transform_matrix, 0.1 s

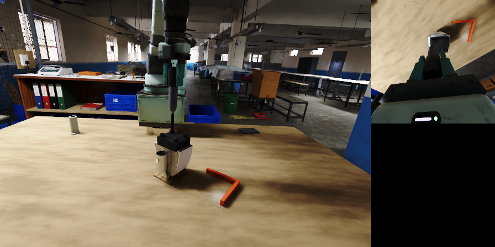R 424 85 339, 0 0 -100, 49 87 0, 37. Camera 1076 125 413, -95 1 -32, 0 100 4
matrix: -0.870 0.494 -0.004 0.424 0.494 0.870 -0.003 0.085 0.001 -0.005 -1.000 0.339; gripper: 0.037

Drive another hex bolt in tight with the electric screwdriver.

matrix: -0.870 0.494 -0.003 0.423 0.494 0.870 -0.003 0.085 0.001 -0.004 -1.000 0.334; gripper: 0.000
